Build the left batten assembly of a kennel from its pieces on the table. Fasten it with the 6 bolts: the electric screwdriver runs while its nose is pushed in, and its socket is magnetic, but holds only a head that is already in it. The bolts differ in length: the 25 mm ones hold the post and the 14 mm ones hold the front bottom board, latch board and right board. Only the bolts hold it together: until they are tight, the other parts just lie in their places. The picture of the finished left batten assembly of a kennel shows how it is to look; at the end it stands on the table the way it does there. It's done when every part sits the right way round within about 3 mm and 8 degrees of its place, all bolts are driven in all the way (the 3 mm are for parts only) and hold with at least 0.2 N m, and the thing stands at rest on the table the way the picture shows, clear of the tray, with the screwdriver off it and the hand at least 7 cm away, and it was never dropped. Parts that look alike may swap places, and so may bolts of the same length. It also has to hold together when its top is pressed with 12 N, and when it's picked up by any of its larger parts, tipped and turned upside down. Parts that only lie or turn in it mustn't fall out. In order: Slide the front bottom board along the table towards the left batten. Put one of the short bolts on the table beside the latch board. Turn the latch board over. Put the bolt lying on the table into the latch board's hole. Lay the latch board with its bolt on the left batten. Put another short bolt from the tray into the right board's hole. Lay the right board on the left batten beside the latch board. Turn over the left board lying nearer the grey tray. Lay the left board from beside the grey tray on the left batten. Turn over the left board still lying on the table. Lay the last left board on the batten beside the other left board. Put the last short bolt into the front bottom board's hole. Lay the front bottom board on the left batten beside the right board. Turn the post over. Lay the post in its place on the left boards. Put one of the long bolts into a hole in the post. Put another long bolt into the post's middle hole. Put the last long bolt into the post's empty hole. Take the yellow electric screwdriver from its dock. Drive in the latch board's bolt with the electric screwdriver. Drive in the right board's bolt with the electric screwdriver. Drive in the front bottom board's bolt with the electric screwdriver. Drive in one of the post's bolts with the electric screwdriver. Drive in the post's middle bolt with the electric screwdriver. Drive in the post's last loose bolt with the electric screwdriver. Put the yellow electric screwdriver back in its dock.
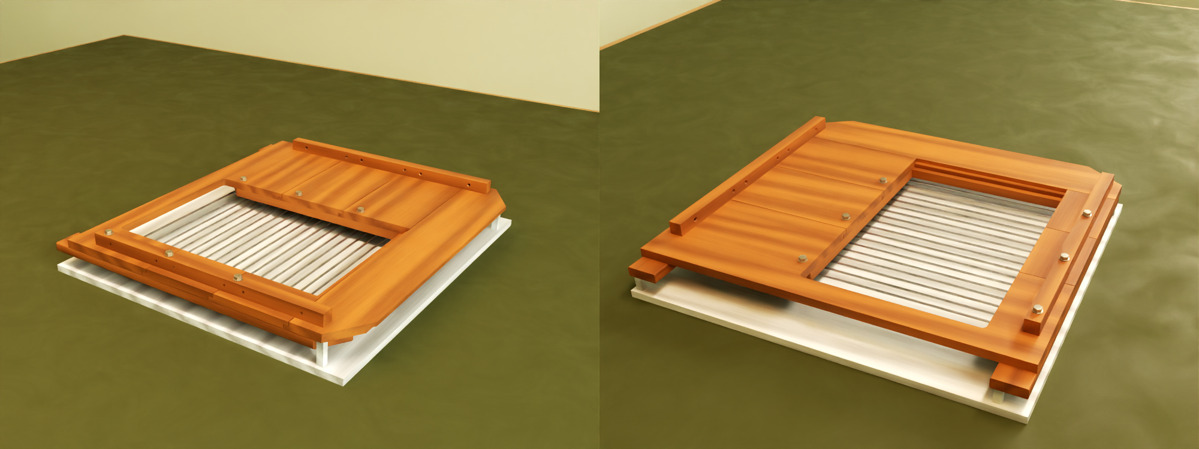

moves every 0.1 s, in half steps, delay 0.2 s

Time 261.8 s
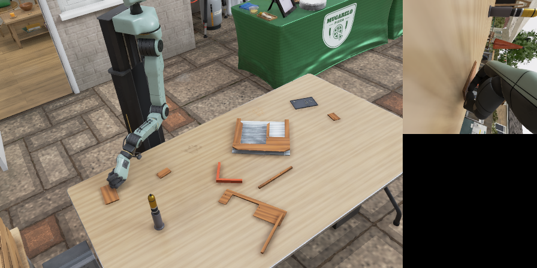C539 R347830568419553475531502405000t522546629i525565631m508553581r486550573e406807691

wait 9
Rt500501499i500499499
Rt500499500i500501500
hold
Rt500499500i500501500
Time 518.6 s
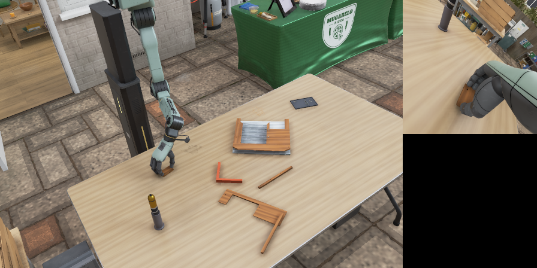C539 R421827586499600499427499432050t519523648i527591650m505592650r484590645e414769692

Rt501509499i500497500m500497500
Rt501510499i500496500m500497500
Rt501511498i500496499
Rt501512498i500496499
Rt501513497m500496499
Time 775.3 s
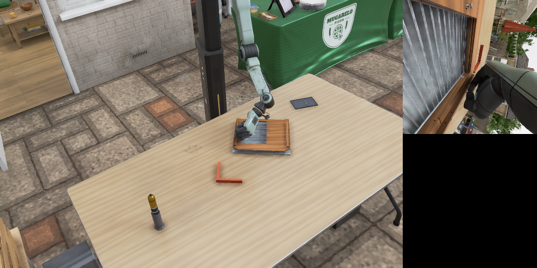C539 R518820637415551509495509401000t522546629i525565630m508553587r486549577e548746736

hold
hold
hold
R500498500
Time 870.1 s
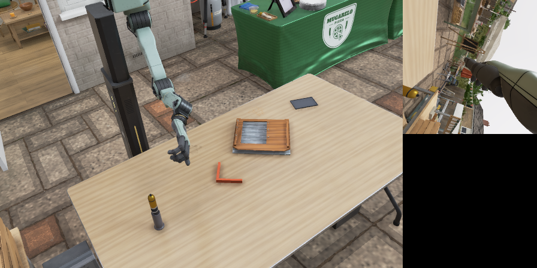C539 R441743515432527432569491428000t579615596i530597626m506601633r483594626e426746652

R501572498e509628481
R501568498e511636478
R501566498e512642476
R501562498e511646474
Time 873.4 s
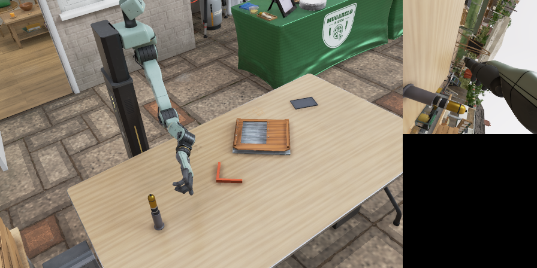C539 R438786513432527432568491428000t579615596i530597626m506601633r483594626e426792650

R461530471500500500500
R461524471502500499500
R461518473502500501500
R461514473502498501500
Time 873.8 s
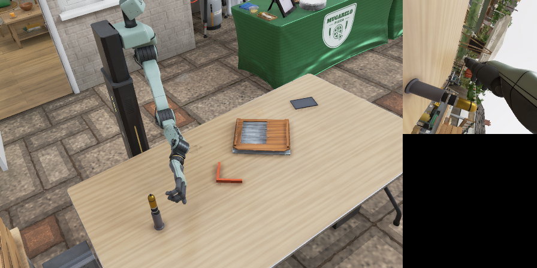C539 R430793507431527433568491427000t579615596i530597626m506601633r483594626e422790647

R463514471504498501500
R463514471
R461514473502500501500
R462514475
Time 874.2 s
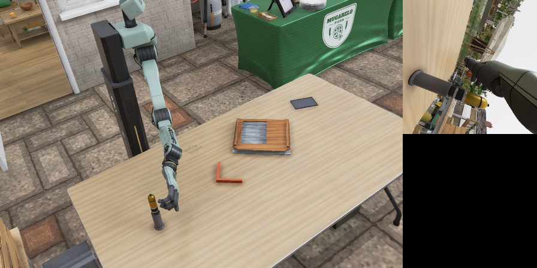C539 R421796500431528433568494427000t579615596i530597626m506601633r483594626e418786642

R466510476504498501500
R472510487
R478506496504498501500
R481504505
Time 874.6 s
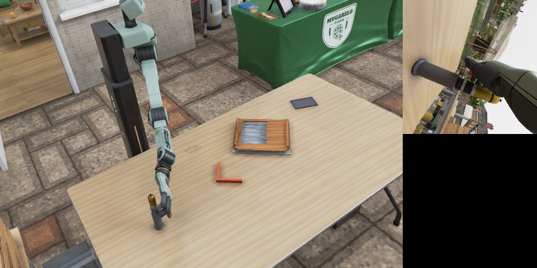C539 R413799495431529434568496427000t579615596i530597626m506601633r483594626e414780638

R484500509502500501500
R486504510504500501500
R488500510504500501500
R490502509
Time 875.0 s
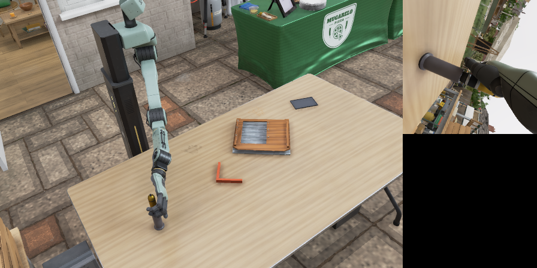C539 R409800496431530434569499428000t579615596i530597626m506601633r483594626e412782638

R491502507502500501500
hold
R498498501
hold
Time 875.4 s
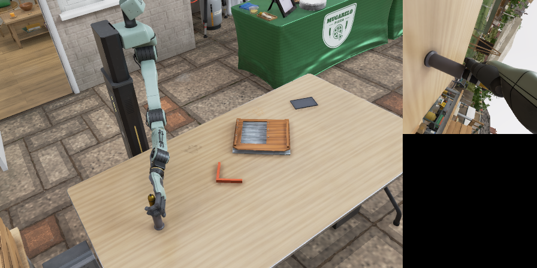C539 R407800497431531435569501428000t579615596i530597626m506601633r483594626e411784639

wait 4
Ri500498500m500498500r500499500
Ri500487494m500486493r500487493
Ri500485492m500483491r501484491
Ri500486491m500484490r501485490
Ri500501501m500486488r501487489
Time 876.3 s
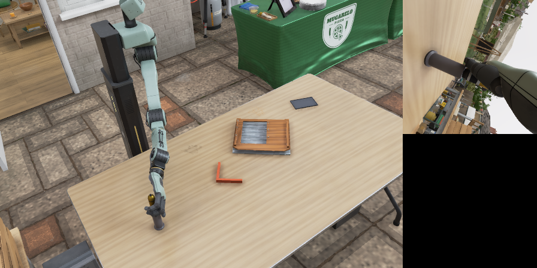C539 R407800497431531435569501428000t579615596i530596625m506599632r483593626e411784639

Rm500488488r500489488
Rm500490487r500490487
Rm500492487r500492487
Ri500497498m500499499r500496494
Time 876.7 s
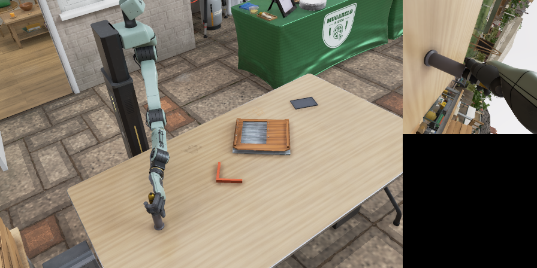C539 R407800497431531435569501428000t579615596i530586621m506575615r484570609e411783639

Ri500496498m500499499r500499499
Ri500495497m500499498r500499499
Rt497501500i500495497m500498497
Rt496502499i500495496m500498497r500499498
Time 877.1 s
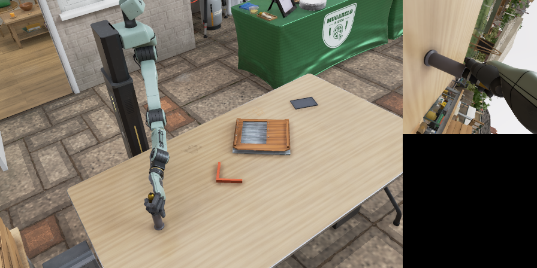C539 R407800497431531435569502427000t579615595i530584620m507570609r484563599e411783639

Rt495502499i500495496m500498496r500499497
Rt495502499i500495496m500498496
Rt494502499r500499498
Rt495502499i499497497m500498497r500499498
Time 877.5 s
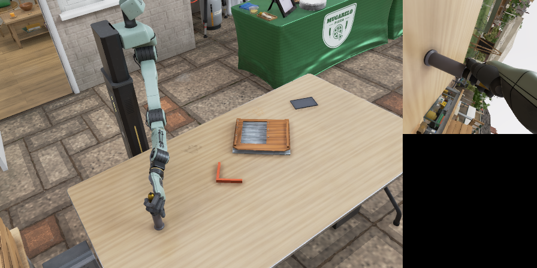C539 R407800497430531435569502427000t575616595i530580617m507568607r484562597e411783639

Rt496502499r500499498
Ri500497498m500498497r500499498
R503496503i500497498r500499498
R502492501m500498497r500499498
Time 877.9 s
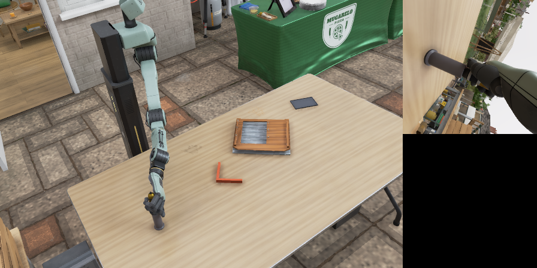C539 R407800497430531435569502427000t569619594i529578616m507566605r484561595e411783639

R503486497i500497498r500499498
R503476497502498499500m500498497r500499498
R503464497i500497498r500499498
R501456496501498498500i500497498m500499497r500499498
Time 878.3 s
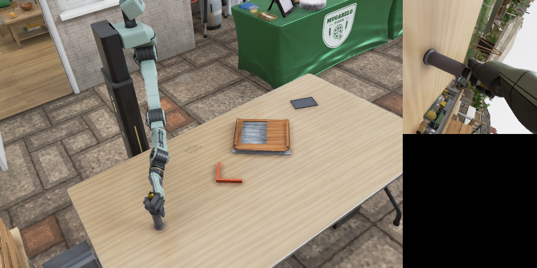C539 R407799496430531435569502427000t567620593i529576615m507564603r484559593e411782638

R498446494i500497498m500499497r500499498
R499438496501500498500i500497498m500499497r500499498
R500430500t502499501i500497498m500499497r500499498
R500428500t505498501i500498498m500499497r500499498
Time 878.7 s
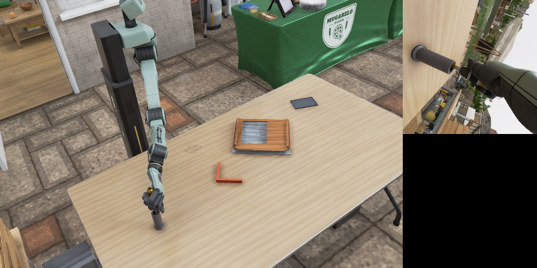C539 R407791495431532435570503428000t567620593i529572613m507562601r484557591e411780637

R500434500t508496502i500498498m500499497r500499498
R500444500t510495502i499498497m500499497r500499498
R500458500i499498497m500499497r500499498
R501472502i500498497m500499497r500499498
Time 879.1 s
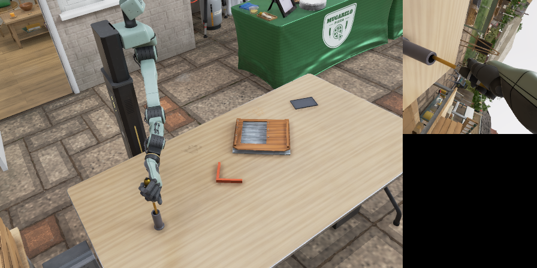C539 R407776495431532435570503428000t572618594i529570611m507560599r484556590e411775634

R499486502i500498497m500499497r500499498
Ri500498497m500499497r500499498
Ri500498497m500499497
R500498500i500498497m500499497r500499498
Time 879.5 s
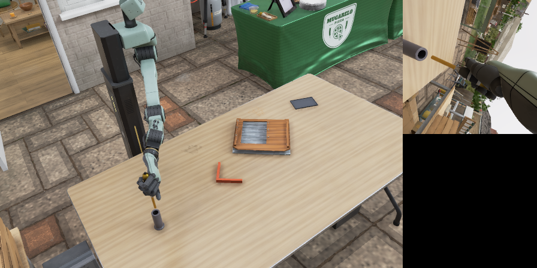C539 R407769495431532435569503428000t578615595i529568609m507558598r484554589e411773633

Ri500498497m500499497
Ri500498497m500499497r500500498
Rm500499497r500500498
Ri501498497m500499497
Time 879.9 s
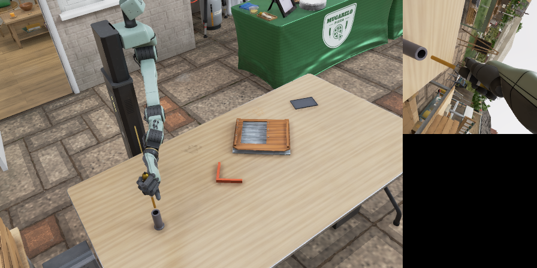C539 R407769495431532435569503428000t578615595i528566608m507556597r484553588e411773633

Rm500499497r500500498
Ri500498497m500499497r500500498
Rm500499497
Ri499498497m500499497r500500498
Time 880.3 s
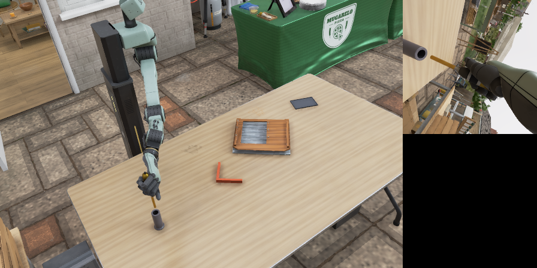C539 R407769495431532435569503428000t578615595i530564607m507555596r484553587e411773633

Rm500499496r500500498
hold
Ri500498497r500500498
Rm500499496r500500498
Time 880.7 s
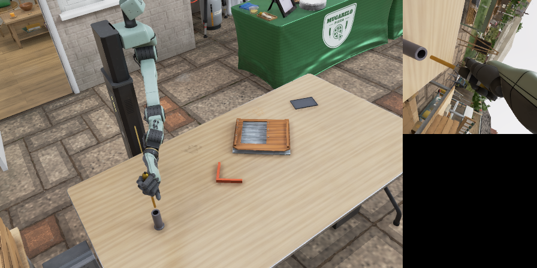C539 R407769495431532435569503428000t578615595i529562607m507553594r484552586e411773633

Ri500498497
Ri500498497r500500498
Rr500500498
Ri500498497m500500496r500500498
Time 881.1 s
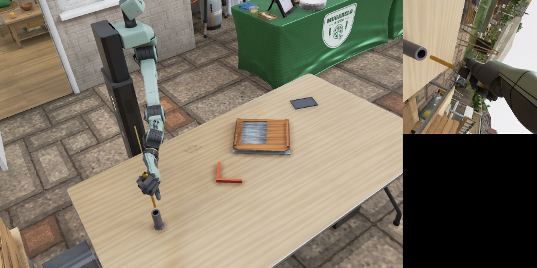C539 R407769495431532435569503428000t578615595i529561606m507552593r485551585e411773633

Rr500500498
Ri500498497m500500496r500500498
Rm500500496r500500497
Ri500498497m500500496
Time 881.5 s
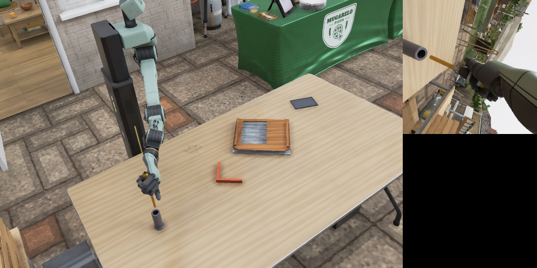C539 R407769495431532435569503428000t578615595i529559605m507551592r485550584e411773633

Rm500500496r500500497
Ri500498497m500500496
Rm500500496
Ri500498497m500500496r500500497
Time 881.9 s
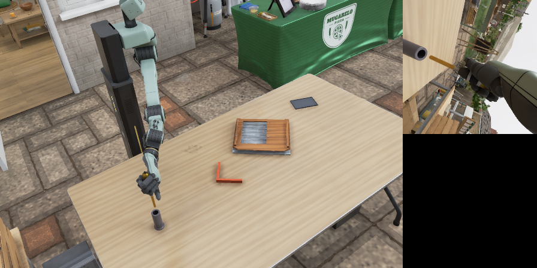C539 R407769495431532435569503428000t578615595i529558604m507549591r485548583e411773633

hold
Ri500498497m500500496
Ri500498497r499500497
hold
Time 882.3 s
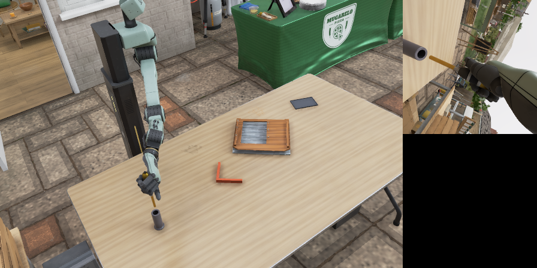C539 R407769495431532435569503428000t578615595i528556603m507548589r485547581e411773633

Ri500498496m499500496
Rr500500497
hold
Rm500500496
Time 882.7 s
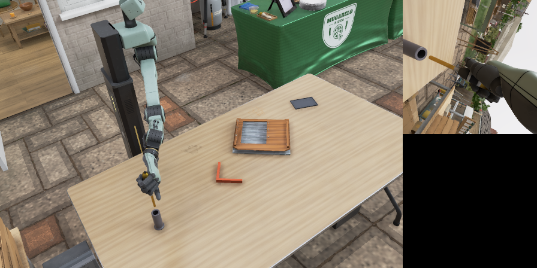C539 R407769495431532435569503428000t578615595i528555602m507547589r484546580e411773633

Ri500499496r500500497
Rm500500496
Ri500499496
Ri500499497m500500496r500501497
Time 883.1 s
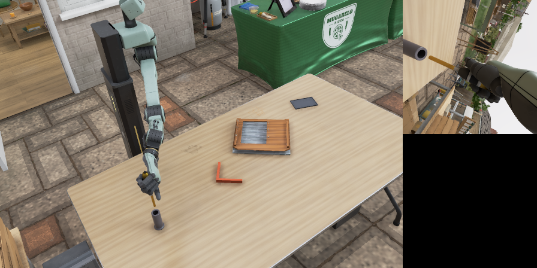C539 R407769495431532435569503428000t578615595i528553601m507546587r485545579e411773633

Ri500499497
Ri500499497m500500496
Ri500499497r499501497
Ri500499497m500500496
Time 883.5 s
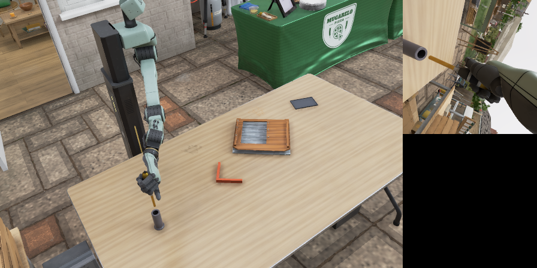C539 R407769495431532435569503428000t578615595i528553600m507545586r485544578e411773633

Ri500499497
Rm500501496r500501497
Ri500499497m500501496
Rr500501497
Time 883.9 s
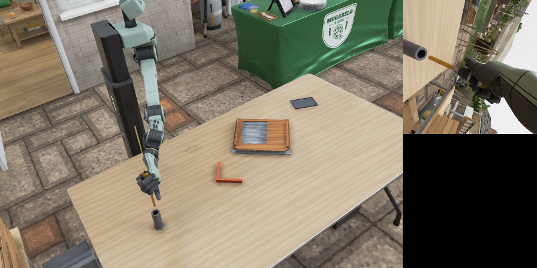C539 R407769495431532435569503428000t578615595i528552600m507544585r485544578e411773633

Ri500499497
Ri500499496m500501496
R501498502502500499500r500501497
Ri500499496
